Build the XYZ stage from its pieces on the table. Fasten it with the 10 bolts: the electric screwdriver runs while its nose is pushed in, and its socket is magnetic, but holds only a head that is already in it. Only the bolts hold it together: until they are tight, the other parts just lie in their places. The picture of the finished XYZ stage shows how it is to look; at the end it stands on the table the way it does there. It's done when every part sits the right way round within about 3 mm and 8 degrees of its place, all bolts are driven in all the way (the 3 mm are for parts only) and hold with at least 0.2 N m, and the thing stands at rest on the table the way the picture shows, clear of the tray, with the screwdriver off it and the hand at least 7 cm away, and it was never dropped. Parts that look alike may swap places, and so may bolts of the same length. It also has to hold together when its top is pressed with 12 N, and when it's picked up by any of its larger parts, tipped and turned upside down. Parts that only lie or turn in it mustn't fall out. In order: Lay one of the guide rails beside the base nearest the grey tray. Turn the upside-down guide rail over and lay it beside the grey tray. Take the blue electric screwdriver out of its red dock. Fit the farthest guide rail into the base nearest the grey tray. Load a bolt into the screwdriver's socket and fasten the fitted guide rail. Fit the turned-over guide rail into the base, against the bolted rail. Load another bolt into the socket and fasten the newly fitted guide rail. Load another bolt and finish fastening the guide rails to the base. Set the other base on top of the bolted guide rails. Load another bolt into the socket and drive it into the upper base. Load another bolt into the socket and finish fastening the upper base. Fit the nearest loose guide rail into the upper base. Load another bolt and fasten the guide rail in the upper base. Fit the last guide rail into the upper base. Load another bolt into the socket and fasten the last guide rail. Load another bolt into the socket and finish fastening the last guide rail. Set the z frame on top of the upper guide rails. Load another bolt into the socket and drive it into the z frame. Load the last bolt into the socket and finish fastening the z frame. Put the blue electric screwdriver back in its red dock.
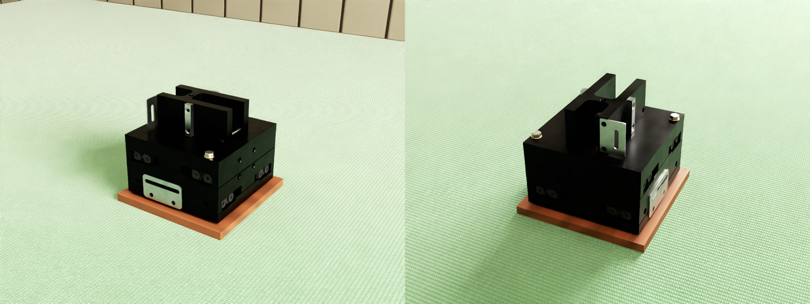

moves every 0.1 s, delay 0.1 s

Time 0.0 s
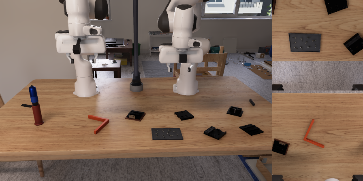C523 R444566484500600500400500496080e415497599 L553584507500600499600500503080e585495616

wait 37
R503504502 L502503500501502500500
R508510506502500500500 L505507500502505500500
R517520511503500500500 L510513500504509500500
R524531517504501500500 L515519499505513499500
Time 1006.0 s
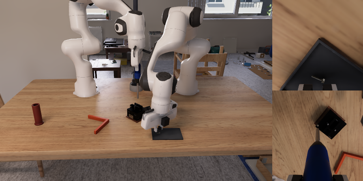C523 R502591542504600503487503401034e421495618 L528654489496600505584501555011e562526567

L499500500499534500500
L499499501499534500500
L499499500499534500500
L499499500500534500500
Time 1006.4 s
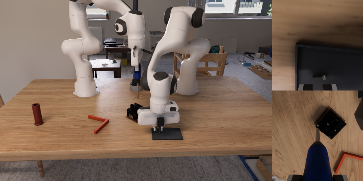C523 R502591542504600503487503401034e421495618 L527654489500600503600500505011e565526566

L499500500501533500500
L499500500500533500500
L499500500500534501500
L499499499500534501500
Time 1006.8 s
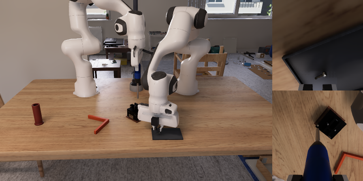C523 R502591542504600503487503401034e421495618 L527654489502600503589499455011e568526565

L499499499499533501500
L498499500499533501500
L499500500499531502500
L499500500499527503500
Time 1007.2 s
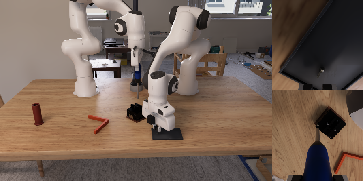C523 R502591542504600503487503401034e421495618 L526654488502600501555499417011e571526563

L499500500499519502500
L499499499500510501500
hold
hold
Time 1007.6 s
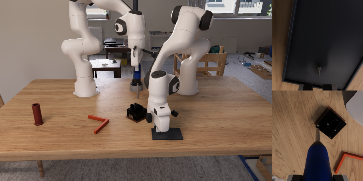C523 R502591542504600503487503401034e421495618 L526654488500600499527499404011e574527562

hold
hold
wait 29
L500500500499500500503
L500501500
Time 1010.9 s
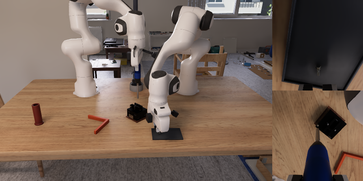C523 R502591542504600503487503401034e421495618 L526653488500600500528500404011e574527562

L500502500500500500500
L501504500501500500497
L501506500
L500506500500499500500
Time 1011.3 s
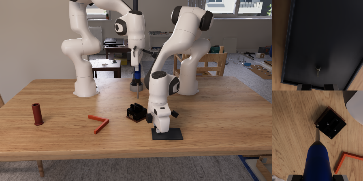C523 R502591542504600503487503401034e421495618 L526654488500600499528499404014e574527562

L500506500
L500505500
L501505500
L500504500
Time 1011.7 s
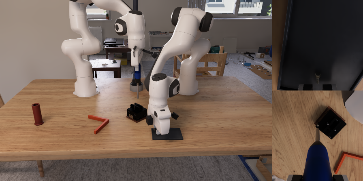C523 R502591542504600503487503401034e421495618 L526657488500600499529500404011e574529561

L501504500500500500503
hold
L500501500
L499501500500499500497
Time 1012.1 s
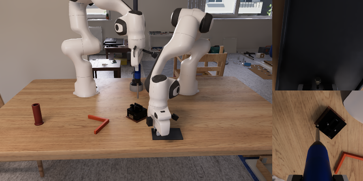C523 R502591542504600503487503401034e421495618 L526658488500600499528500404014e574529560

hold
L500502500500500500500
hold
hold
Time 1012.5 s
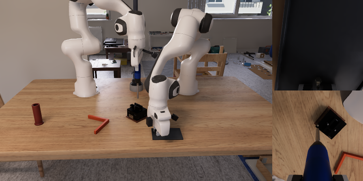C523 R502591542504600503487503401034e421495618 L526659488500600499529500404011e573530560

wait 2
L501500500500500500503
hold
L500500500
L499500500500500500497
hold
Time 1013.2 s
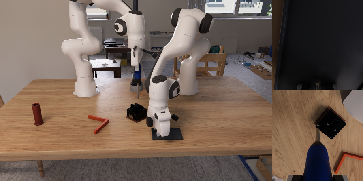C523 R502591542504600503487503401034e421495618 L526659488500600499529500404014e574530560

hold
hold
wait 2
L500500500500500500497
hold
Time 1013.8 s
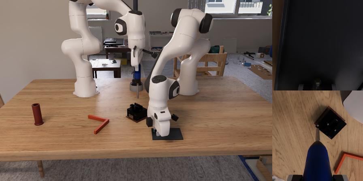C523 R502591542504600503487503401034e421495618 L526659488500600499529500404011e573530560

hold
L501500500500500500497
hold
hold
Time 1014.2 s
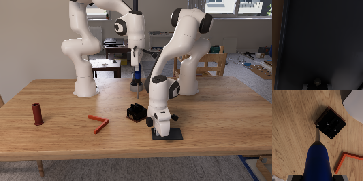C523 R502591542504600503487503401034e421495618 L526659488500600500529500404002e574530560

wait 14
L500497500
L500492500
L500487499
L500486500
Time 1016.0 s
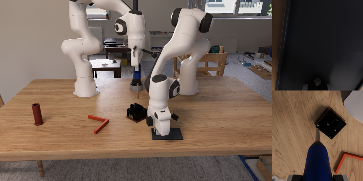C523 R502591542504600503487504401034e421495618 L526658488500600499529500404002e574529561

L500489500
L499494500
L500498500
hold
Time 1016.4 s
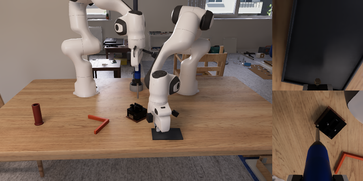C523 R502591542504600503487504401034e421495618 L526653488500600500529500404002e575526562

hold
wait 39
L502499500500498500500
L507497502500493499500
L513494505501485498500
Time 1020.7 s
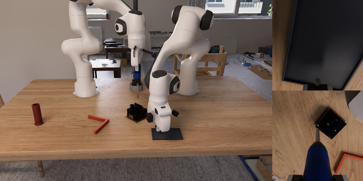C523 R502591542504600503487504401034e421495618 L527653488500600500530500405002e575526563

L521491509502476497500
L527490511503470496500
L527489512504467495500
L525489514505466495500
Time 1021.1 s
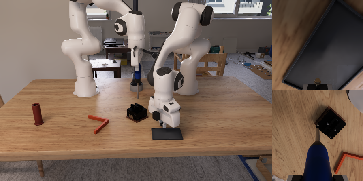C523 R502591542504600503487504401034e421495618 L535649491503600502559500420002e575521567

L522488514506467495500
L519489515508467495500
L516490516510467496500
L514491518511468497500
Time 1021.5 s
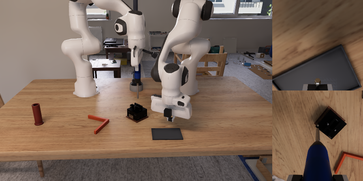C523 R502591542504600503487504401034e421495618 L545645497506599513591500459002e576516572

L511491519512468498500
R503496499 L507490519513469500500
R508490496 L504490518514469502500
R516483494499500500500 L501490518515469503500
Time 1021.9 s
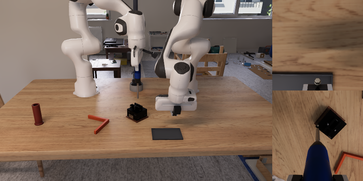C523 R503590542504600503486503401034e421495618 L549641505497595531600501507002e579513575

R526474490 L497492519516470505500
R533468488498500500500 L493492519516470508500
R534470488498500500500 L490493519516471510500
R529479491 L487493519515472513500
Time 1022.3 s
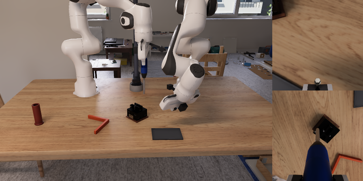C523 R513580538503600501486502401034e424496613 L549637514472586544586501552002e582511576

R518493494499500500500 L484493519515472515500
R509504498 L481493518514472517500
R504509500 L477493518512473519500
R501508500 L476495517510474521500
